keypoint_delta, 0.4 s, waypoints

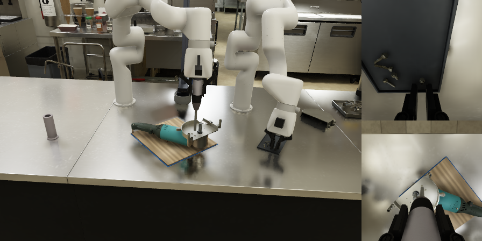R 71 390 952, 0 98 -19, -100 1 5, 38. L 417 638 973, -17 95 -25, 83 0 -56, 12. Camera 674, 1 48 88, 100 -3 0

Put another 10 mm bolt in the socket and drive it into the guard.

R500499500463500502537499498 L500505499500499500500499500
